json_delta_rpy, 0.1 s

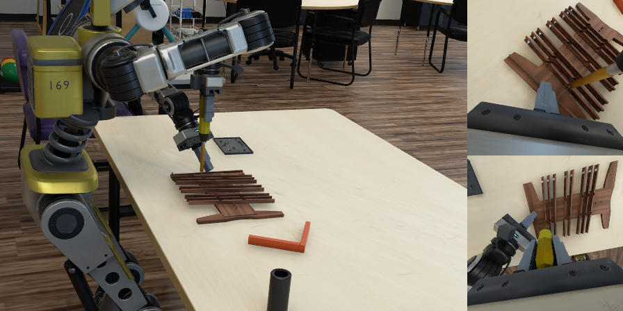R 336 39 957, -1 -1 -100, 0 -100 1, 31. L 367 75 789, 32 -55 -77, -87 -50 0, 0. Base. Camera -263 -1587 1481, 37 86 -34, 93 -37 7

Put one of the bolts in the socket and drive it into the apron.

{"right": {"position": {"x": 0.0, "y": 0.0, "z": -2.9}, "grip": 0.19}}
